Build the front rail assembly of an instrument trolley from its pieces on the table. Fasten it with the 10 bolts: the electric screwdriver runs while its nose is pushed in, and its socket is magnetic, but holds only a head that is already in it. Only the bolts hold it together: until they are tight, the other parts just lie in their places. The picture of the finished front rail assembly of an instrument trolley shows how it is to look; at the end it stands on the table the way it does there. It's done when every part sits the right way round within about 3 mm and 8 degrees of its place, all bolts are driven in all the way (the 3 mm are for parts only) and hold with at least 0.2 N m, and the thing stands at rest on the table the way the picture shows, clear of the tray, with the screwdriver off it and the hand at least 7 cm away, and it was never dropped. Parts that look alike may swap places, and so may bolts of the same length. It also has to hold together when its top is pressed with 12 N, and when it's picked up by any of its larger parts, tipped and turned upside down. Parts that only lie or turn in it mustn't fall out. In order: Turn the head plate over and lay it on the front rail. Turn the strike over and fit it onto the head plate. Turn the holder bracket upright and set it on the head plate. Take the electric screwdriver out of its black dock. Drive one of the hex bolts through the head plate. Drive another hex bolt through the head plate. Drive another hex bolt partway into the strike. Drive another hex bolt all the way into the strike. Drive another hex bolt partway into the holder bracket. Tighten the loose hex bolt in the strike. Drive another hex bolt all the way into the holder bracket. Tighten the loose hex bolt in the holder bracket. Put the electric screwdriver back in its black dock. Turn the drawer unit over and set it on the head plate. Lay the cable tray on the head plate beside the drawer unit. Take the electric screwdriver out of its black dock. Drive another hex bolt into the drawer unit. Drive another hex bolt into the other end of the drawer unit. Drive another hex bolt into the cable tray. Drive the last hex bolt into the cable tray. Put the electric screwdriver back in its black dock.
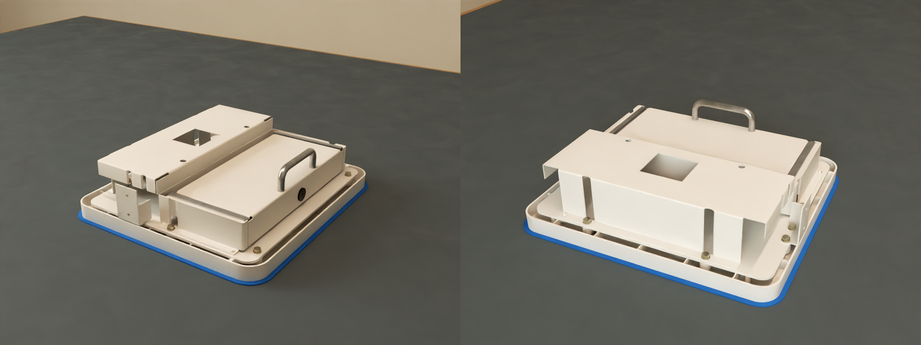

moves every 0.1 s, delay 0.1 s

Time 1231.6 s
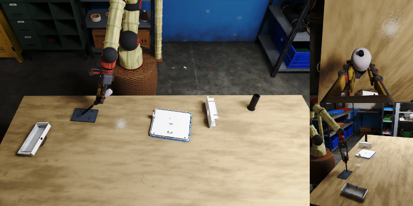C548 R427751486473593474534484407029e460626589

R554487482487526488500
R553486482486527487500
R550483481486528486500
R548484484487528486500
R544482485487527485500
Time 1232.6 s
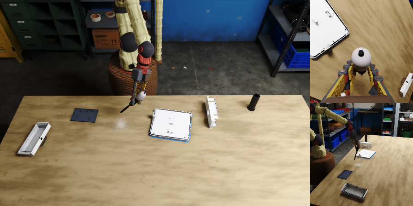C548 R478736470480587455431454444029e459633591

R530483500489526482500
R529484502488526482500
R529486505488526482500
R529487508489525481500e496512505
R526492509490523482500
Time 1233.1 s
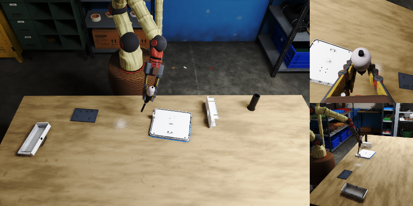C548 R496728470482581445403475494029e458636593

R520502508492518485500
R514510506494512489500
R506518504497506494500
R501515502
R499507502
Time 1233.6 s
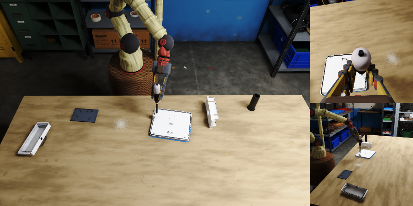C548 R506731473484578439403499524029e456642593

hold
hold
hold
hold
hold
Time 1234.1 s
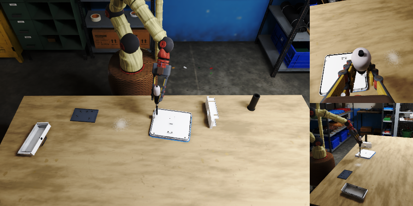C548 R506733473485578439403499524029e457642593

hold
hold
hold
hold
hold
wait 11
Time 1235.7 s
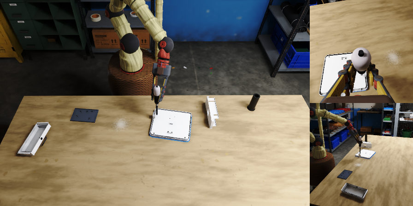C548 R506733473485578439403499524029e457642593

hold
hold
hold
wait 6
R498498500
R495500499
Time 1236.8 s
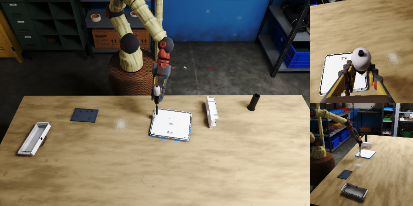C548 R506733473485578439403499524029e457642593

R492502498
R491504498
R493503499
R496501500
hold
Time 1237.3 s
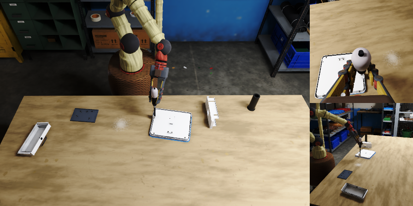C548 R502736471485578439403499524029e457642593

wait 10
R499499501
R499500500
R499501500
R499500500
R499501501
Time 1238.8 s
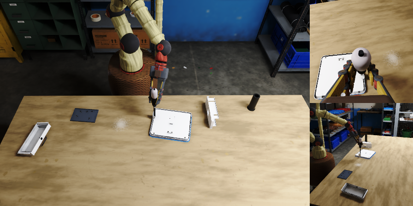C548 R502737471485578439403499524029e457643592

R499501501
R499501501
R499498501
hold
hold
hold
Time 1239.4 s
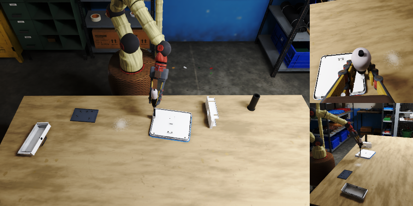C548 R502738471485578439403499524029e457643592

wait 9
R500498502
R501498502
R501498502
R501498501
R499499501
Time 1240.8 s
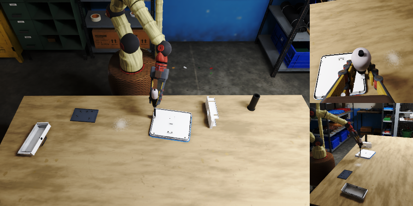C548 R503738471484578439403499524029e458643592

R498499501
R497499500
R498499499
R499499500
R500499503
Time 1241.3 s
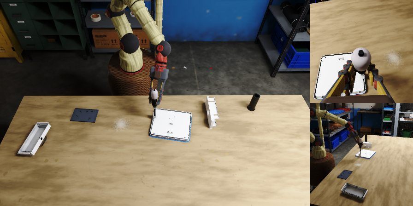C548 R503738471485578440403500524029e458643592

R500499505
hold
hold
hold
hold
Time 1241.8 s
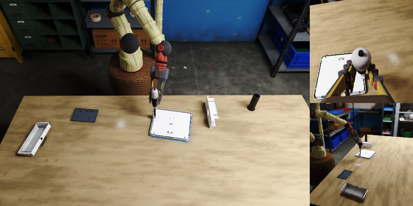C548 R503738472484577438403500524029e457643593

Re504490494
hold
hold
hold
hold
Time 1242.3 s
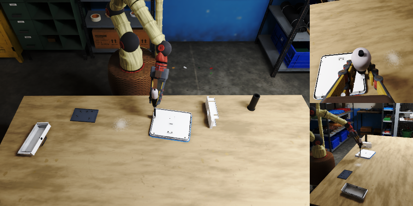C548 R503738471484577439403499524029e458641591

hold
hold
R499500501
R499501500
R499502499
hold
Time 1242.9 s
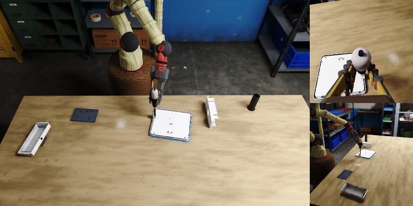C548 R503738471484577439403499524029e458641591

R499501501
R499501501
R498502501
hold
hold
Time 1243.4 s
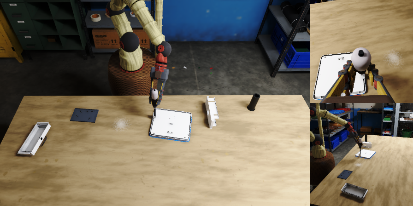C548 R503739471485578439403499524029e458641591

hold
R499502501
hold
hold
R499502501
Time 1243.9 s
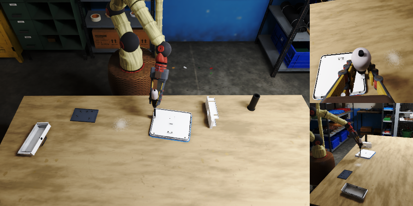C548 R503739471484578439403499524029e458641591

hold
hold
hold
hold
hold
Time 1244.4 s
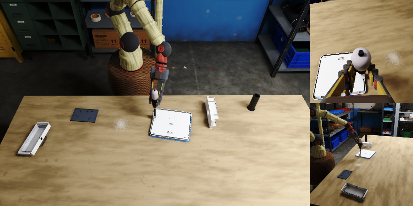C548 R503739471484578439403499524029e458641591

Re505489493
R499498500
R499494500
R499493500
R500490502
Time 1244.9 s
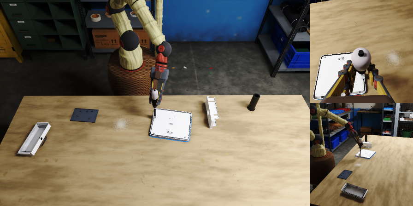C548 R503738471484578439403499524029e459638590

R501487502
R501488503
R500492501
hold
hold
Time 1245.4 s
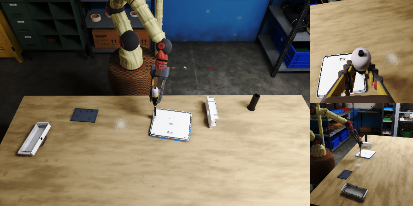C548 R503735471485578439403499524029e458637591

hold
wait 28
R500492502
R500482502
R503475497502496500500
R508476488505488501500
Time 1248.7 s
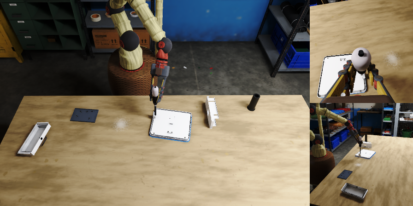C548 R503732472485578439403499524029e458636592

R512483480508481502500
R515493475509475501500
R516498474508471500500
R514500477506470499500
R512499480504471499500
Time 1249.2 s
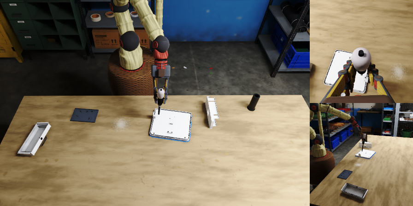C548 R511726461504586449401496487029e463629583

R511498482502471498500
R512498484500470497500
R511498486499469495500
R510498488498469495500
R508498490496469494500
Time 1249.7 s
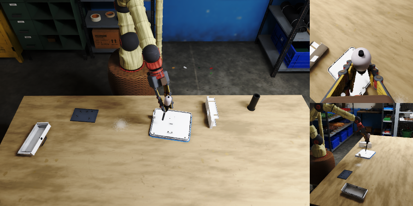C548 R518727452531588463423501437029e466628570

R506499492494469493500
R502502494492471492500
R500507496492475492500
R499513499495485494500
R500515501498494498500
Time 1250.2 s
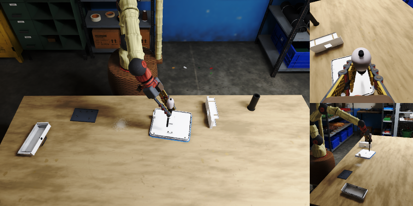C548 R521729447558579479466499406029e465635558

R500509502
hold
hold
hold
hold
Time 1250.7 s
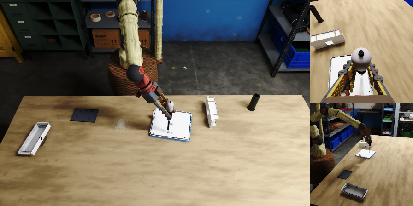C548 R521734447560578481471498404029e465637555

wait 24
R499498502
R499501502
R499504501
R499505500
R499503500500500499500
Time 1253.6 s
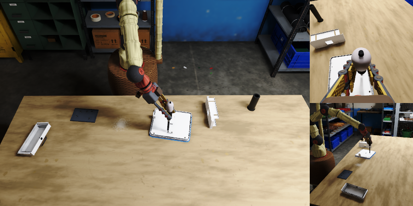C548 R521735447560578481471498404029e465638555

R499500501
hold
hold
hold
hold
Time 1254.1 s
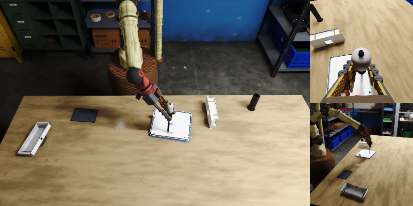C548 R521737447560577481471499404029e465638554

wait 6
R498498501
R498499501
R499500501
R499501501
R499501501
R498500502
R498500502
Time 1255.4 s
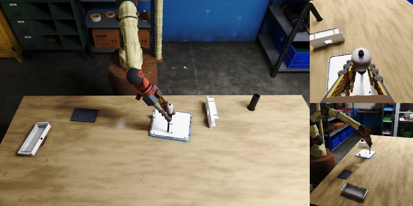C548 R521738447560577481471499404029e465639554

R499497501
R499497501
hold
hold
hold
